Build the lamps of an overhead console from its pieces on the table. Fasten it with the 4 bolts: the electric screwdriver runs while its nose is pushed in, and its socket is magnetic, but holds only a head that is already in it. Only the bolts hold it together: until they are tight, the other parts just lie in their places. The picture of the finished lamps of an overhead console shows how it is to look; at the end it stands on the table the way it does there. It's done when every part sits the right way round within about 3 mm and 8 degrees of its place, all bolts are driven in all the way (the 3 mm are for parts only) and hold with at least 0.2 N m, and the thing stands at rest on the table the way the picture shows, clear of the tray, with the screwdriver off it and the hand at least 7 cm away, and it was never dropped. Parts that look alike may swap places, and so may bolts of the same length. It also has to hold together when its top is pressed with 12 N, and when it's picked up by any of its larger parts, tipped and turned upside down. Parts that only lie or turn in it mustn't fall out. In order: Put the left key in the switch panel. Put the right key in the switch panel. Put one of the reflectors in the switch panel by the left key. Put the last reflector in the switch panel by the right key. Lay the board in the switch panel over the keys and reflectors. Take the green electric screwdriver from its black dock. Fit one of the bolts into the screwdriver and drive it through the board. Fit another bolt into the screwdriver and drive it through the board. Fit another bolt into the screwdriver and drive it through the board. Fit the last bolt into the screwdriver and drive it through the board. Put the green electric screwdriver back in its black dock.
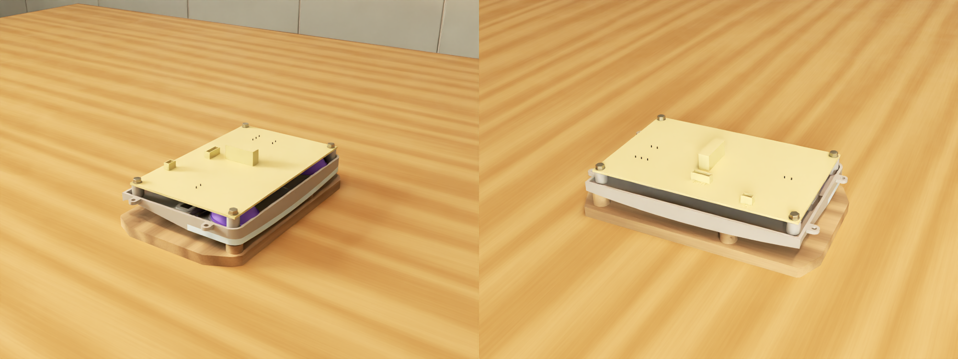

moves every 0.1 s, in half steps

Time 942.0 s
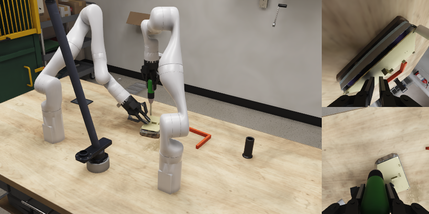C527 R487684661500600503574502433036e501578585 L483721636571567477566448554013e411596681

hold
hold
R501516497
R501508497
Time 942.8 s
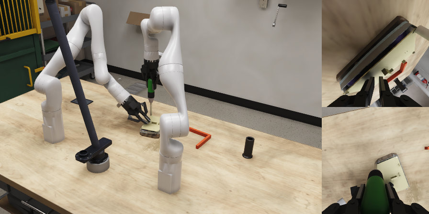C527 R487683661500600502574501433036e501578585 L483722636571567477566448554013e411596681

R502494499
hold
R502498499
R499502498
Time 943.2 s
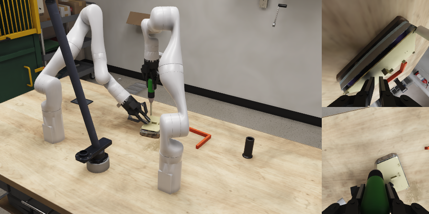C527 R488683661500600503574502433036e501578585 L483721636571567477566448554013e411596681

R499504498
R500512500
R500518500
R500516500
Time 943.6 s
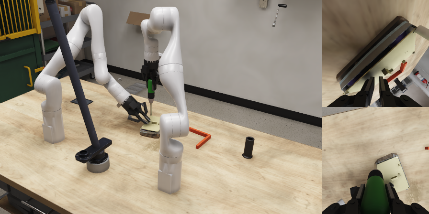C527 R487684661500600502574501433036e501578586 L483722636571567477566448554013e411596681

R501512497
hold
hold
R501506497
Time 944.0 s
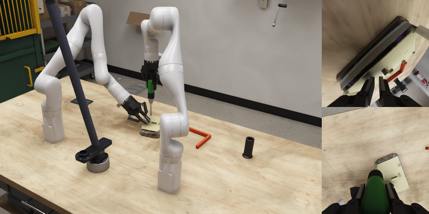C527 R487684661500600502574501433036e501578585 L483722636571567477566448554013e411596681

R501498497
R501494497
R501496497
R501496497
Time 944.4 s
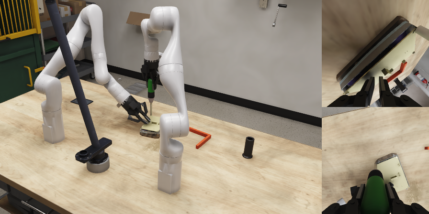C527 R487683660500600503574502433036e501578585 L483722636571567477566448554013e411596681

hold
R499502498
R499506498
R497512499
R499516498
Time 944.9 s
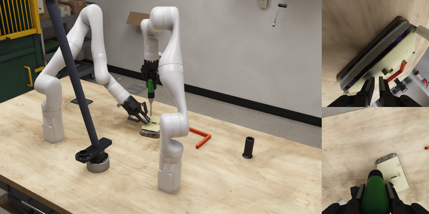C527 R487683660500600503574501433036e501578585 L483722636571567477566448554013e411596681

R499514498
R501514497
hold
hold
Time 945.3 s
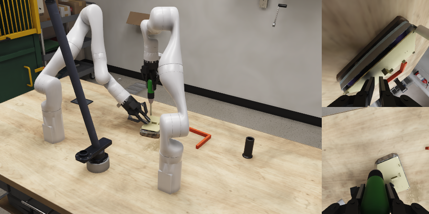C527 R487684661500600503574501433036e501578585 L483722636571567477566448554013e411596681

hold
hold
hold
R500512496
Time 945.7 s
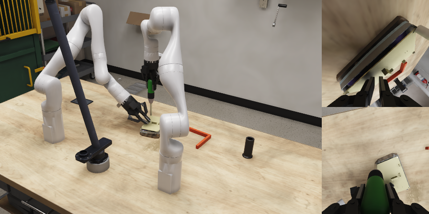C527 R487684661500600503574502433036e501578585 L483722636571567477566448554013e411596681

hold
hold
R501512497
hold
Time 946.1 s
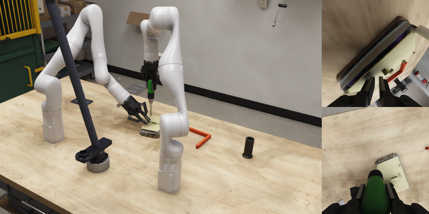C527 R487684660501600503574502433036e501578585 L483722636571567477566448554013e411596681

hold
R502514499
hold
hold
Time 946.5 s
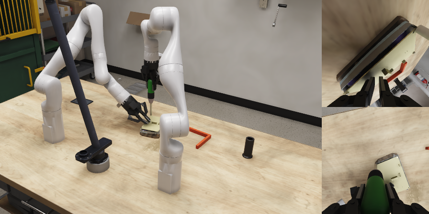C527 R487684661500600502574502433036e501578585 L483722636571567477566448554013e411596681

hold
R501516497
hold
R502516496
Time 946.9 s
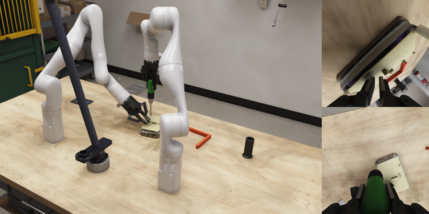C527 R487684661500600503574502433036e501578585 L483722636571567477566448554013e411596681

hold
hold
R501516497
hold
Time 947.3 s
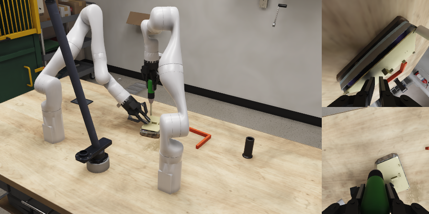C527 R487684661500600503574502433036e501578585 L483722636571567477566448554013e411596681

hold
hold
hold
hold
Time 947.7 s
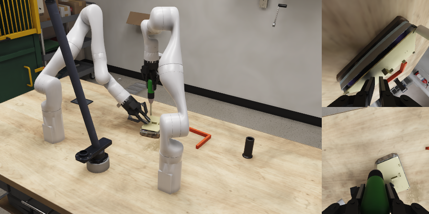C527 R487684661500600503574502433036e501578585 L483722636571567477566448554013e411596682

hold
hold
R501508497
R502500496
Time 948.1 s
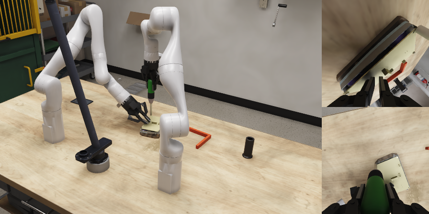C527 R487684661500600503574502433036e501578585 L483722636571567477566448554013e411596682

R501494497
R501494497
hold
hold
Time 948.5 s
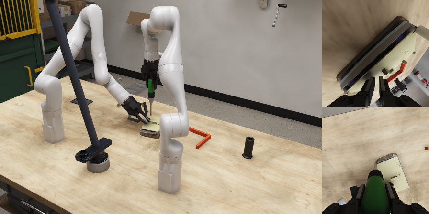C527 R488683660500600503574502433036e501577585 L483722636571567477566448554013e411596682

hold
hold
hold
hold
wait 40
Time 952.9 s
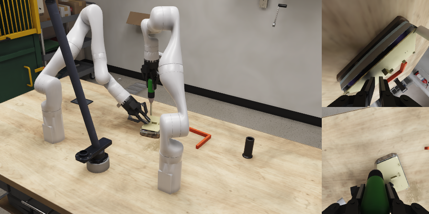C527 R488683660500600503574502433036e501577585 L483722636571567477566448554013e411596681

hold
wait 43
R499496498
R499494498
R500490500
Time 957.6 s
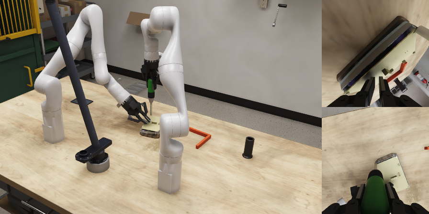C527 R487683660500600503574502433036e501578585 L483722636571567477566448554013e411596681

R500484500
R500480500
R499482498
R497486499
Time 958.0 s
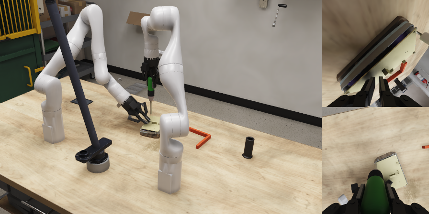C527 R487680660500600501574501433036e501578585 L483722636571567477566448554013e411596681

R500490504
R501494502
hold
hold
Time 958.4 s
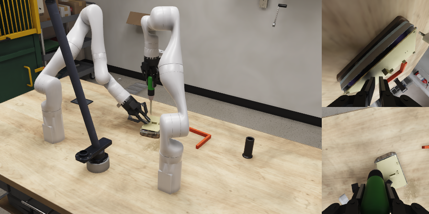C527 R487679660500600501574501433036e501578585 L483722636571567477566448554013e411596681

hold
hold
hold
hold
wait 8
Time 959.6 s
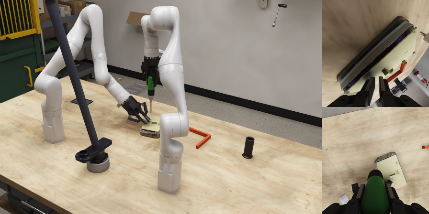C527 R487679660500600501574501433036e501577585 L483722636571567477566448554013e411596681

hold
hold
hold
hold
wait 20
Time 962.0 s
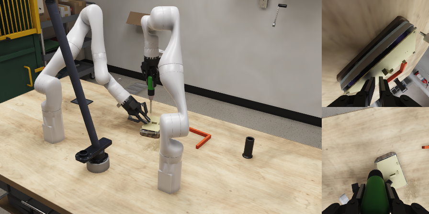C527 R487679660500600501574501433036e501577585 L483722636571567477566448554013e411596681

hold
hold
hold
hold
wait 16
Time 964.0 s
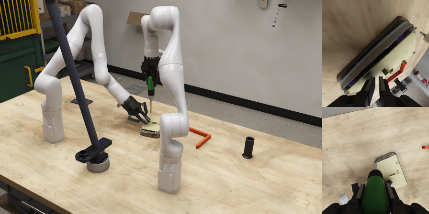C527 R487679660500600501574501433036e501577585 L483722636571567477566448554013e411596682

hold
hold
hold
hold
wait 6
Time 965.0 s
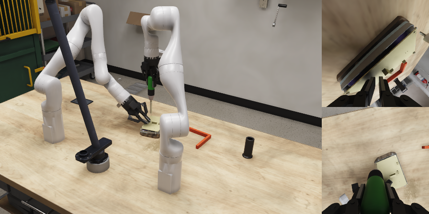C527 R487679660500600501574501433036e501577585 L483722636571567477566448554013e411596682

hold
hold
hold
hold
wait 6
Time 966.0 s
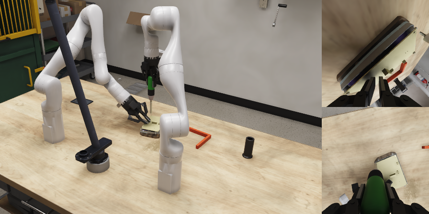C527 R487679660500600501574501433036e501577585 L483722636571567477566448554013e411596682

hold
hold
hold
hold
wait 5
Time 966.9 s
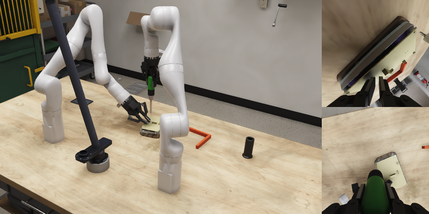C527 R487679660500600501574501433036e501577585 L483722636571567477566448554013e411596681

hold
hold
hold
hold
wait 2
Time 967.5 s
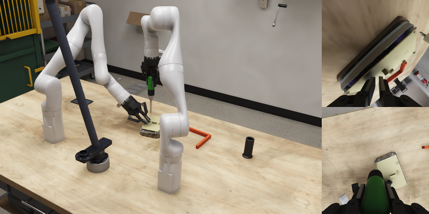C527 R487679660500600501574501433036e501577585 L483722636571567477566447554013e411596681

hold
hold
hold
hold
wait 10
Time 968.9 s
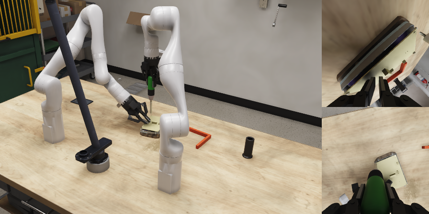C527 R487679660500600501574501433036e501577585 L483722636571567477566447554013e411596681

hold
hold
hold
hold
R502500499
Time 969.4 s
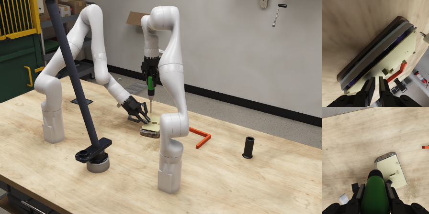C527 R487679660500600501574501433036e501577585 L483722636571567477566447554013e411596681

R501502497
R502504496
hold
R500500500
hold
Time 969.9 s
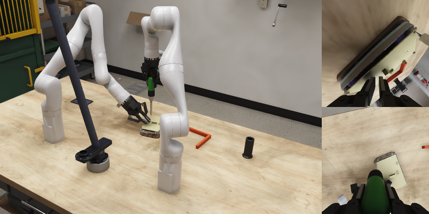C527 R488680660500600501574501433036e501577584 L483722636571567477566447554013e411596681

hold
hold
hold
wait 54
R502498499
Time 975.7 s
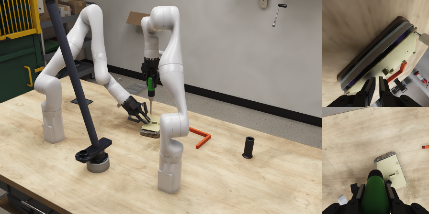C527 R488680660500600501574501433036e501577584 L483722636571567477566447554013e411596682

R504498500
hold
hold
R498500501
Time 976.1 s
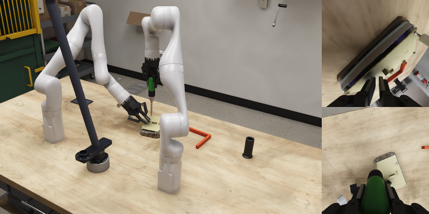C527 R488680660500600501574501433036e502577584 L483722636571567477566447554013e411596682

hold
hold
R500500500
R500502500
